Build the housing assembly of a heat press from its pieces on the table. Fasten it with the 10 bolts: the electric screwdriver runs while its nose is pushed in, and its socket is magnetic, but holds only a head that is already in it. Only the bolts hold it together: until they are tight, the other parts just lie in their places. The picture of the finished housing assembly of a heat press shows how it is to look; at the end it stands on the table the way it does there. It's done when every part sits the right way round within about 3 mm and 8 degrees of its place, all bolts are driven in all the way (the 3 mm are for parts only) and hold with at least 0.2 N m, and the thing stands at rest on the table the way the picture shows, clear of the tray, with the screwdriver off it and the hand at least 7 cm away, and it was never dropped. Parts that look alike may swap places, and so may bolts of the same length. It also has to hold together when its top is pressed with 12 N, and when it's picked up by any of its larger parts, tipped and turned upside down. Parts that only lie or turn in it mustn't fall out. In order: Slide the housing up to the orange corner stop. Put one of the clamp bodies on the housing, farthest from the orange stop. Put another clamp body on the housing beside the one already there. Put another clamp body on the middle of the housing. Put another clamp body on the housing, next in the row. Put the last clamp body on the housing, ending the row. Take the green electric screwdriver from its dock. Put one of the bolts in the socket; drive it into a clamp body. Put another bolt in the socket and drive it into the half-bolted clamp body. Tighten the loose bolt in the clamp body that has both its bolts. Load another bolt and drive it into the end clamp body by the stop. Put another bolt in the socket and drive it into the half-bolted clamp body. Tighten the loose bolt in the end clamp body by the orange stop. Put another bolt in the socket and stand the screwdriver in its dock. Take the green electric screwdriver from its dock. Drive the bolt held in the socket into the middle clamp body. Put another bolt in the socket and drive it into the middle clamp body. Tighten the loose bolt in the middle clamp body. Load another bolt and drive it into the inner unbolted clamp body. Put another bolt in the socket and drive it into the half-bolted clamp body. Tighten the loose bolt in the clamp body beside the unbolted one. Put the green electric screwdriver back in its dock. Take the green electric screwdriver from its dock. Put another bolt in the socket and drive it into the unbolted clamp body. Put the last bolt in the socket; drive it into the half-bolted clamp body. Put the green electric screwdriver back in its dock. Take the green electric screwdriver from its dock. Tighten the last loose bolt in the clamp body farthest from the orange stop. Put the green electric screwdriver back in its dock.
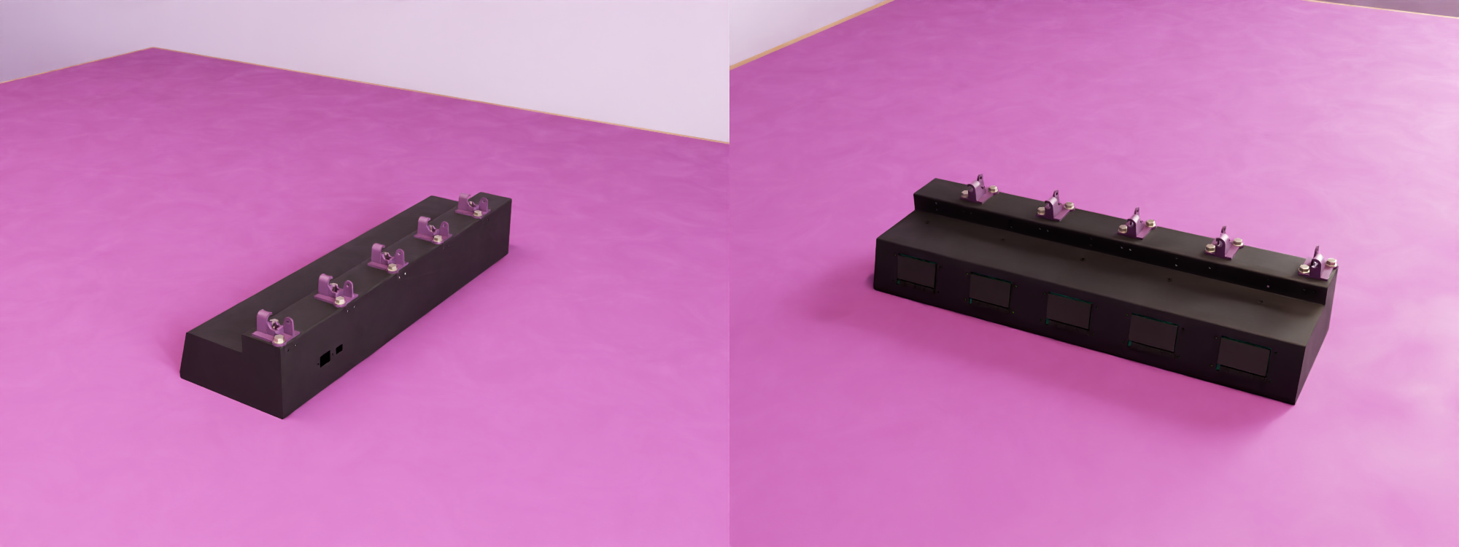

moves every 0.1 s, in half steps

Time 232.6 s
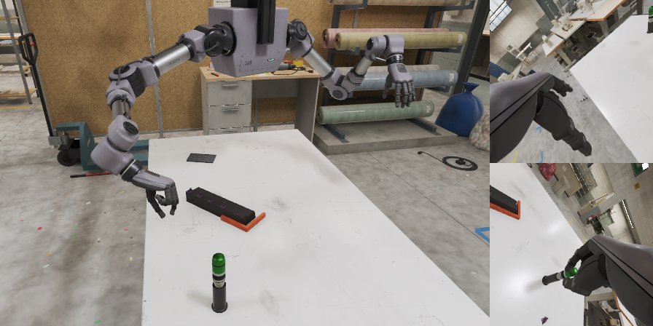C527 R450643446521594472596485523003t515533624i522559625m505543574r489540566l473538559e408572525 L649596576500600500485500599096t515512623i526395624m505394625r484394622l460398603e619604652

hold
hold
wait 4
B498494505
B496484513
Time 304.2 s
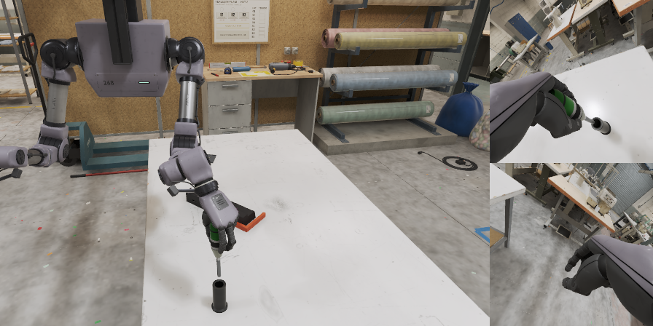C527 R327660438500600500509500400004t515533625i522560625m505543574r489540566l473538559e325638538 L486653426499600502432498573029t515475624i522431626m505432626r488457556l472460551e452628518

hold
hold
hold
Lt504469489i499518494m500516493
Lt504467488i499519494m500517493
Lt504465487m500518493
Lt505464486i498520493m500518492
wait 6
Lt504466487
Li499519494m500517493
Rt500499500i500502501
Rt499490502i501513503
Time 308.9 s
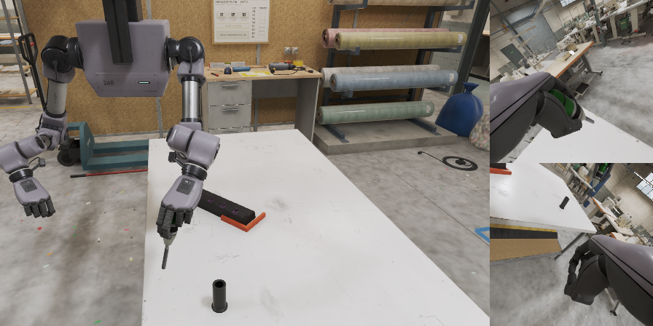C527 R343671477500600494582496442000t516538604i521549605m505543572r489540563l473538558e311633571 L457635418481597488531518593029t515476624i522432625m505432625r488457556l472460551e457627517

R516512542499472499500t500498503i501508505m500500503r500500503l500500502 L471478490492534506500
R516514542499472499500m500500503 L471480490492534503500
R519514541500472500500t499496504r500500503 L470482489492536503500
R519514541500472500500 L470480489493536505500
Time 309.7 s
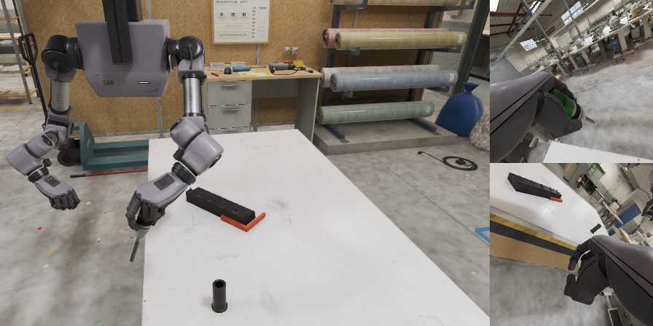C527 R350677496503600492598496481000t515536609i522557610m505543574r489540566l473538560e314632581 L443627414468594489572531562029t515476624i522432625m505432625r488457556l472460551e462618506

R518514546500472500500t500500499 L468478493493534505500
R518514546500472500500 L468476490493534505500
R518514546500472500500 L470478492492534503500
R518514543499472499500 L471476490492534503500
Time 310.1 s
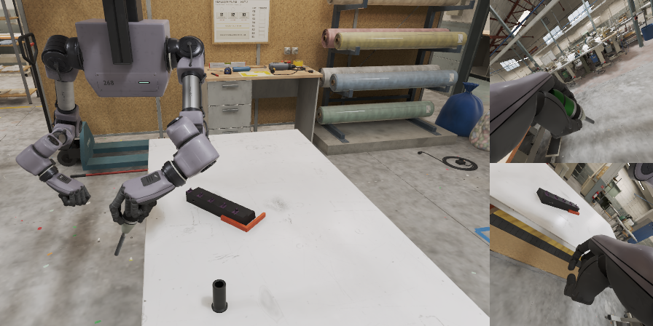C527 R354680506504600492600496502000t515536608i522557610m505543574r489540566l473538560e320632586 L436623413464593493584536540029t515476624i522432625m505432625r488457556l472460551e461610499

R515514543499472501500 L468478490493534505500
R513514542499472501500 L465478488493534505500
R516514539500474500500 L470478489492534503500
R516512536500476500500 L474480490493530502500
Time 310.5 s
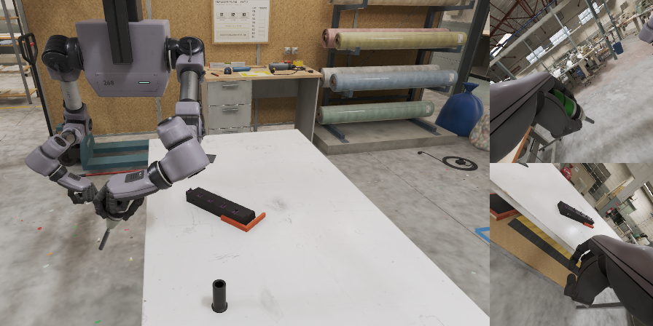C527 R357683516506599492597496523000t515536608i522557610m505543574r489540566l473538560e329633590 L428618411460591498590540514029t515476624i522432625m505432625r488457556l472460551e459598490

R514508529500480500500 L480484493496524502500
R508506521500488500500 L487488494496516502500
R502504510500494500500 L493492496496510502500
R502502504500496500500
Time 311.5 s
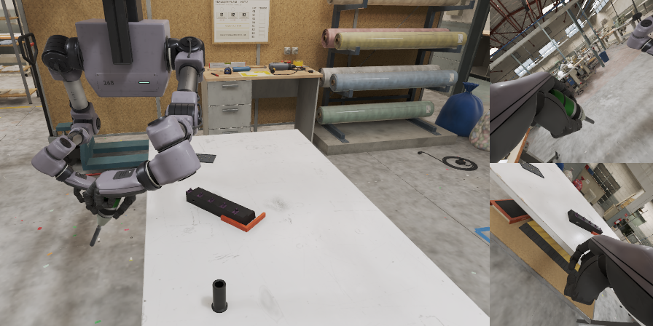C527 R360685521507599492594496534000t515536608i522557610m505543574r489540566l473538560e336633592 L425616410458591500591542500029t515476624i522432625m505432625r488457556l472460551e458588485

Lt503466487 B497502500
B493505500
Lt504466487 B487509499
Lt505467488i499518494 B482513499
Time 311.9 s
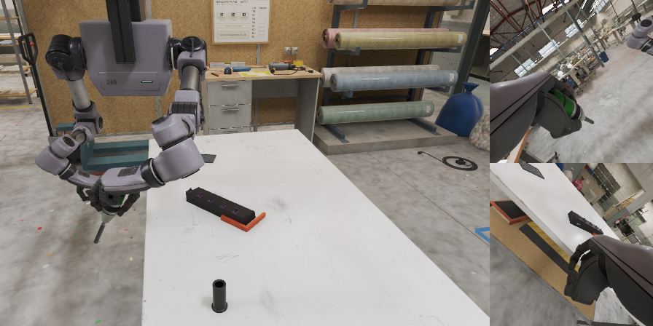C527 R362685524507599492594496534000t515536608i522557610m505543574r489540566l473538560e337633595 L427616414458591500591542500029t514476624i522432625m505432625r488457556l472460551e459588488

Lt505468488m500516493 B477517499
R501500501 Lt504469489m500516494 B472521499
Li499517494m500515494 B467524499
Li499517495 B462527498
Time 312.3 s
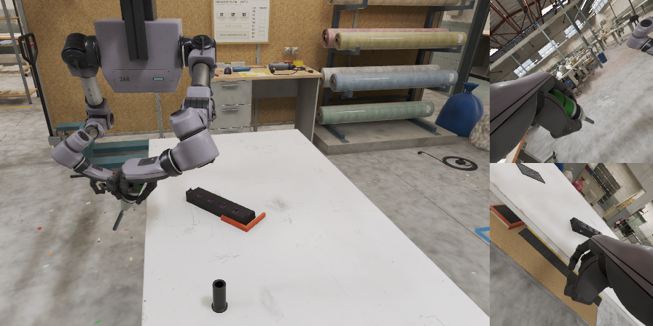C527 R370685538507599492594496534000t515536608i522557610m505543574r489540566l473538560e345633608 L435616427458591501591542500029t514476624i522432625m505432625r488457556l472460551e467588500

B459530498
Lt504468489 B455533498
B452535498
Lt504469489 B449537498
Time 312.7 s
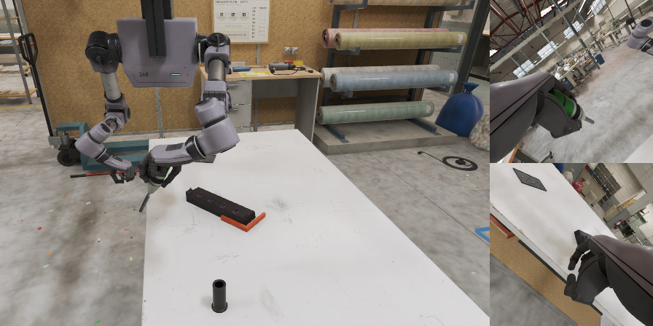C527 R382685560507599492594496533000t515536608i522557610m505543574r489540566l473538560e357633629 L447616448458591501591542499029t514476624i522432625m505432625r488457556l472460551e478588520

B447539498
B444540498
B442542497
B441543497
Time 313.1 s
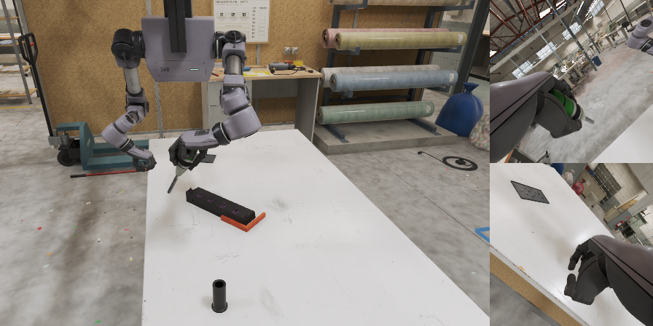C527 R398685586507599492595496532000t515536608i522557610m505543574r489540566l473538560e373633654 L461616474458591501591542498029t514476624i522432625m505432625r488457556l472460551e493588545

B441543497
B441543498
Lt504470489 B442542498
B441543497
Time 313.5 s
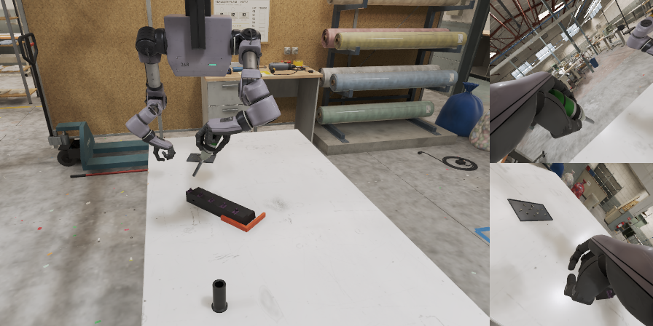C527 R414685613507599492595496532000t515536608i522557610m505543574r489540566l473538560e390633682 L477616500458591501591542498029t514476624i522432625m505432625r488457556l472460551e509588572

B443542497
Lt504467488i499518494m500516494 B445540498
Lt505465487i499519494m500517493 B446539498
B450537498
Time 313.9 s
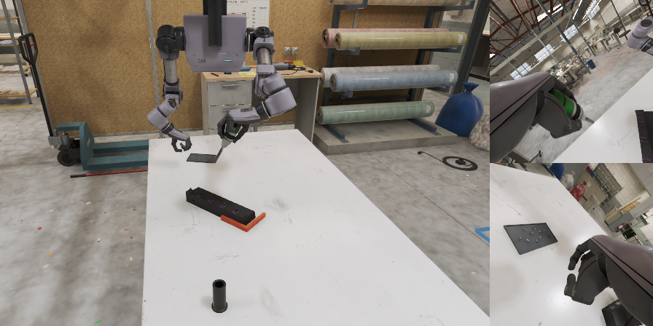C527 R430685638507599492595496531000t515536608i522557610m505543574r489540566l473538560e406633707 L492616525458591502591542497029t515476624i522432625m505432625r488457556l472460551e525588597

B453535498
Lt504467488i499518494m500516494 B455532498
Lt504468488 B459529498
Lt504468489m500515494 B464526498
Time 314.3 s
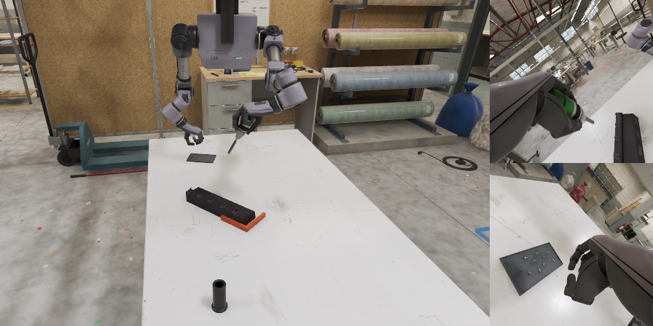C527 R442685658507599492595496530000t515536608i522557610m505543574r489540566l473538560e419633728 L503616545458591502591542497029t515476624i522432625m505432625r488457556l472460551e537588617

Lt504466487m500516493 B469523499
B473520499
B478516499
Li499519494 B483512499
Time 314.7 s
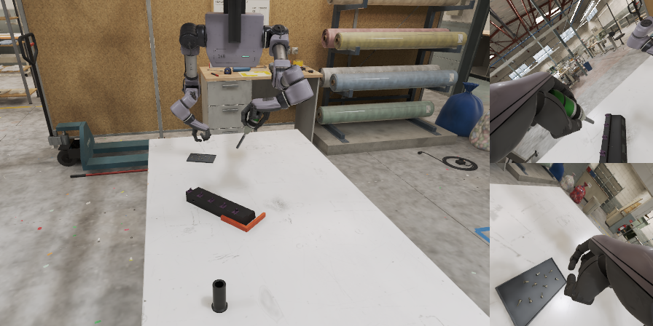C527 R449685669507599492595496530000t515536608i522557610m505543574r489540566l473538560e428633741 L510616556458591502591542496029t515476624i522432625m505432625r488457556l472460551e545588629

B488509499
B494505500
hold
hold
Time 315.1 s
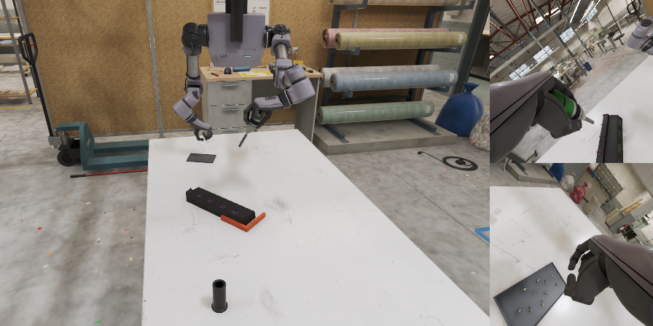C527 R451685672507599491595496530000t515536608i522557610m505543574r489540566l473538560e430633744 L512616558458591502591542496029t515476624i522432625m505432625r488457556l472460551e548588632

Lt505466487
hold
hold
hold
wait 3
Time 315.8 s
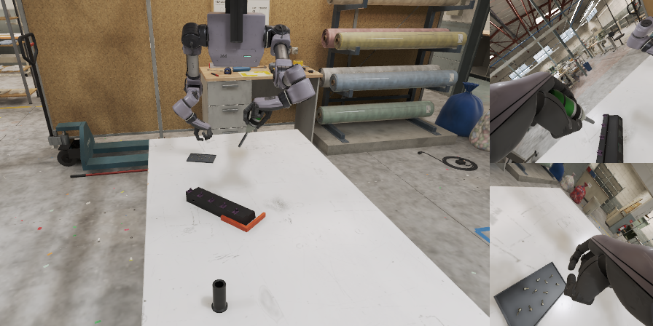C527 R451685672507599492595496530000t515536608i522557610m505543574r489540566l473538560e430633744 L512616558458591502591542496029t515476624i522432625m505432625r488457556l472460551e547588632

hold
hold
hold
Lt504466487
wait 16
Lt503466487
hold
hold
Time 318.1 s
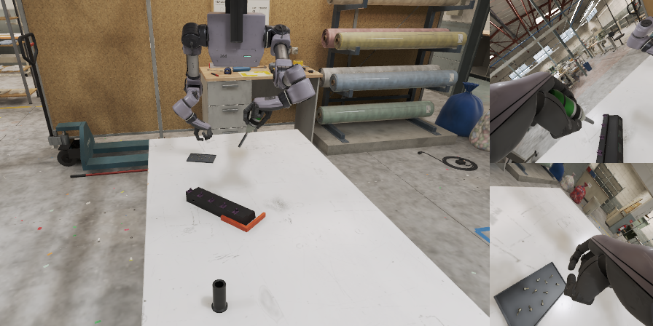C527 R451685672507599492595496530000t515536608i522557610m505543574r489540566l473538560e430633744 L512616558458591502591542496029t514476624i522432625m505432625r488457556l472460551e547588632

hold
Lt505467488i499518494
Lt505468488
Lt505468489i499517495m500515494
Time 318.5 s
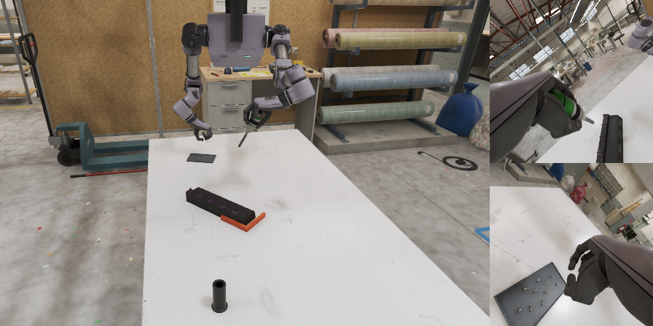C527 R451685672507599492595496530000t515536608i522557610m505543574r489540566l473538560e430633744 L512616558458591502591542496029t515476624i522432625m505432625r488457556l472460551e547588632

hold
Lt504466488i499518494m500516494
Lt504468488m500515494
Lt503469489i499517494
hold
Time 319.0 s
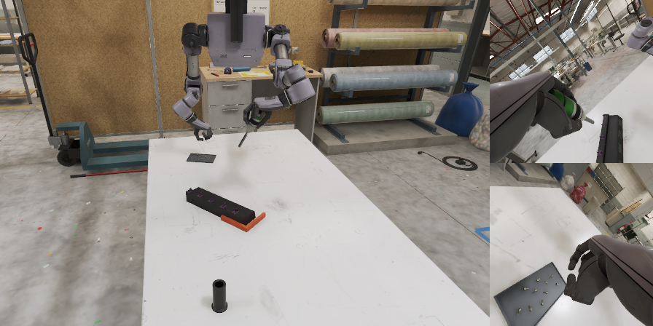C527 R451685672507599492595496530000t515536608i522557610m505543574r489540566l473538560e430633744 L512616558458591502591542496029t515476624i522432625m505432625r488457556l472460551e547588632

Lt504467488i499518494m500516494
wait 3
Lt504468489i499517495m500515494
hold
Lt504469489i499517495
Li499517495
hold
Lt504468489
Lt504467488i499518494m500516493
Lt504468488
Lt504468489m500515494
Lt504469489i499517495
Lt504466487i499518494m500516493
Lt504467488
hold
Li499518494
Lm500515494
Lt504468489i499517495
hold
Lt504469489i499517495
Li499517495
hold
Lt504467488i499518494
Li499518494m500516494
Li499518494
Lt504468489
Lt504469489i499517495m500515494
hold
Lt504470490i499516495
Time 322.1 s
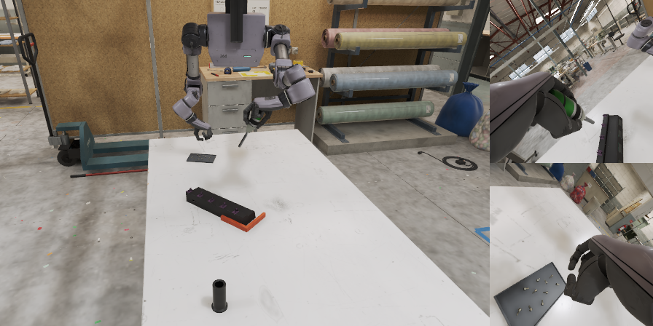C527 R451685672507599492595496530000t515536608i522557610m505543574r489540566l473538560e430633744 L512616558458591502591542496029t515476624i522432625m505432626r488457556l472460551e547588632

Lt504468489i499517495
Lt504467488
Lt504469489
Li499517495
hold
Lt504468489
Li499517494
hold
Lt503469489i499517495
hold
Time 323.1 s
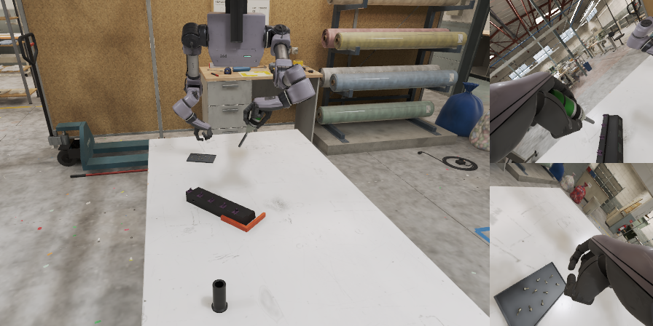C527 R451685672507599492595496530000t515536608i522557610m505543574r489540566l473538560e430633744 L512616558458591502591542496029t515476624i522432625m505432626r488457556l472460551e547588632

hold
Lt504467488i499518494m500516493
Li499518494
Li499518494
Lt504468489i499517495m500515494
Lt504469489i499517495
hold
Lt503470490i499516495
Lt504467488i499517494
Li499518494
hold
Lt504466487i499518494m500516493
Li499518494
Li499518494
Li499518494
Lt504465487i499518494
Lt504466487i499518494
Lt503467488
Lt503468489i499517495m500515494
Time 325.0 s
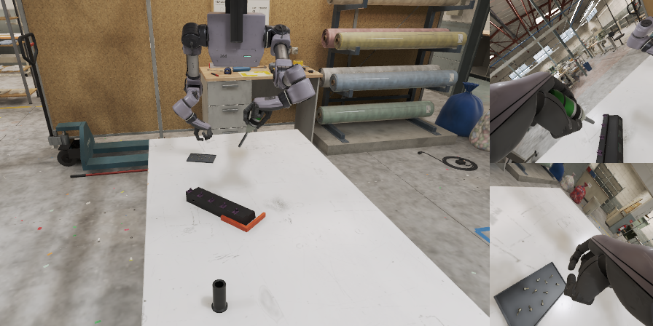C527 R451685672507599492595496530000t515536608i522557610m505543574r489540566l473538560e430633744 L512616558458591502591542496029t515476624i522432625m505433625r488457556l472460551e547588632

Li499517495
Lt504469489i499517495
Li499516495
Lt504470490i499516495
Li499516495m500514494
Li499516495
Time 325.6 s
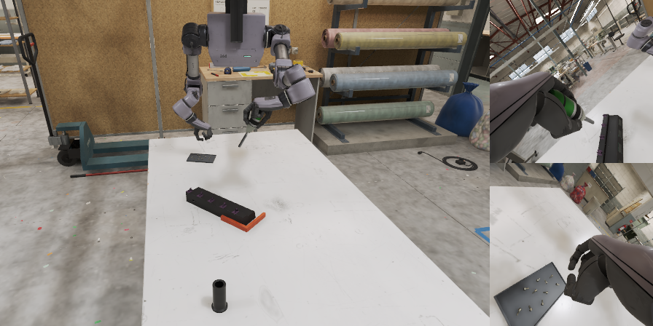C527 R451685672507599492595496530000t515536608i522557610m505543574r489540566l473538560e430633744 L512616558458591502591542496029t515476624i522432625m505432625r488457556l472460551e547588632

Li499516495
Li499516495
Li499516495
Li499516495
Li499516495
Li499516495
Li499516495
Li499516495
Li499516495
Li499516495
Li499516495
Li499516495
Li499516495
Li499516495
Li499516495
Li499516495
Li499516495
R497500497500506500500 Li499516495
R496498496500512500500 Li499516495
R491498495500520500500 Li499516495
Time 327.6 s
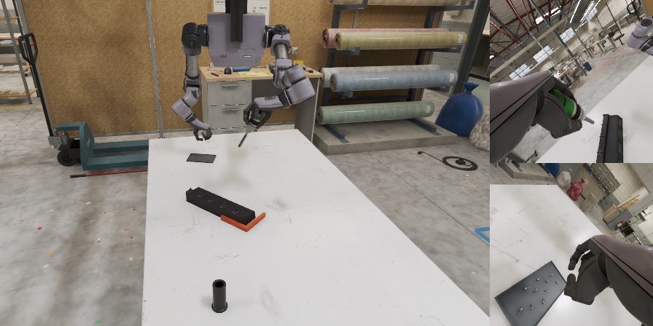C527 R450685671506599491597496524000t515536608i522557610m505543574r489540566l473538560e428632745 L512616558458591502591542496029t515476624i522432625m505432625r488457556l472460551e547588632

R491498492500526500500 Li499516495
R488500492500532500500 Li499516495
R490500491499536499500 Li499516495
R490500493499536499500 Li499516495
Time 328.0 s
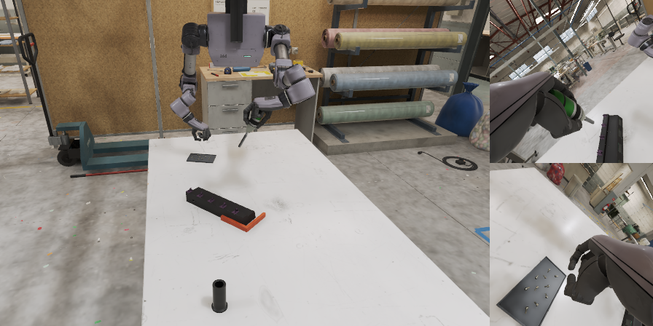C527 R448685669504599490600496499000t515536608i522557610m505543574r489540566l473538560e422629749 L512616558458591502591542496029t515476624i522432625m505432625r488457556l472460551e547588632

R490498493500536500500 Li499516495
R490498493500536500500 Li499516495
R487500494499536501500 Li499516495
R487500494499536501500 Li499516495
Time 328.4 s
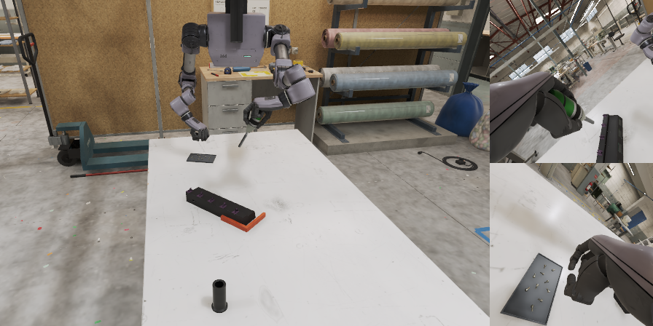C527 R445684668501599490596497472000t515536608i522557610m505543574r489540566l473538560e420625755 L512616558458591502591542496029t515476624i522432625m505432625r488457556l472460551e547588632

R488498492500538500500 Li499516495
R490498491500536500500 Li499516495
R490500491499536501500 Li499516495
R490502491499538501500 Li499516495
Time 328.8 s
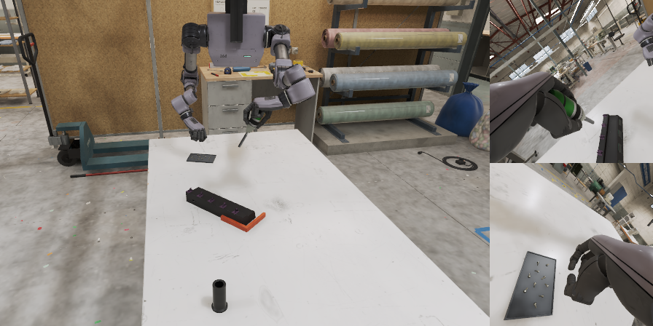C527 R442684666498599490585497447000t515536608i522557610m505543574r489540566l473538560e423622759 L512616558458591502591542496029t515476624i522432625m505432625r488457556l472460551e547588632

R490500491500536500500 Li499516495
R490500491500534500500 Li499516495
R491500492499528501500 Li499516495
R494500495499522501500 Li499516495
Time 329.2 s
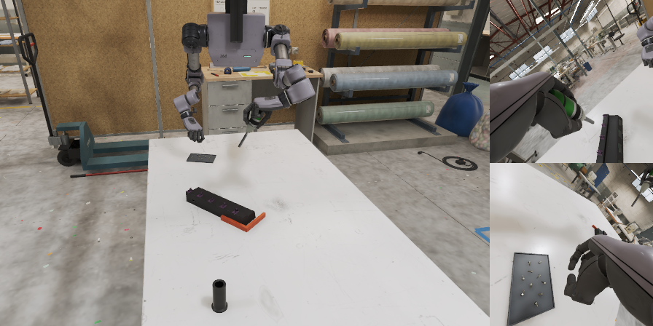C527 R440684664496599491570496429000t515536608i522557610m505543574r489540566l473538560e430621762 L512616558458591502591542496029t515476624i522432625m505432625r488457556l472460551e547588632

R496500496499514501500 Li499516495
Li499516495
Li499516495
Li499516495
Li499516495
Li499516495
Li499516495
Li499516495
Li499516495
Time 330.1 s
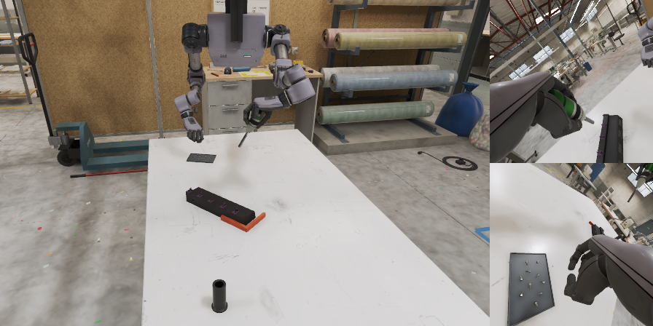C527 R440684664495599491567496426000t515536608i522557610m505543574r489540566l473538560e432620763 L512616558458591502591542496029t515476624i522432625m505432625r488457556l472460551e547588632

Li499516495
Li499516495
Li499516495
Li499516495
Li499516495
Li499516495
Li499516495
R500504500 Li499516495
R500512500 Li499516495
R500524500 Li499516495
R500542497 Li499516495
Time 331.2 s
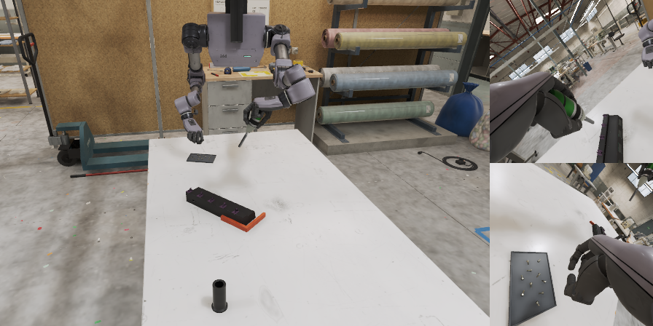C527 R440687664495599491567497426000t515536608i522557610m505543574r489540566l473538560e432621762 L512616558458591502591542496029t515476624i522432625m505432625r488457556l472460551e547588632

R501556499 Li499516495
R501560501 Li499516495
R500558503501500499500 Li499516495
R500544500 Li499516495
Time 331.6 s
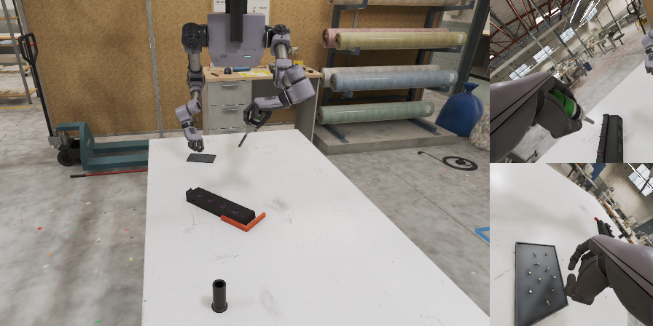C527 R440700664495599491567497426000t515536608i522557610m505543574r489540566l473538560e432623759 L512616558458591502591542496029t515476624i522432625m505432625r488457556l472460551e547588632

R499526499 Li499516495
Li499516495
R500502500 Li499516495
Li499516495
